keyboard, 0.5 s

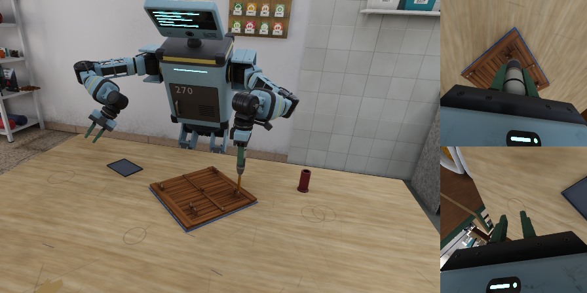R -558 511 1172, -55 77 -33, 80 59 4, 28. L 97 462 924, 0 100 -1, -24 -1 -97, 31. Base. Camera 646, 2 41 91, 100 -4 0

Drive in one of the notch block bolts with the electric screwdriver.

L> f3 s1 x31
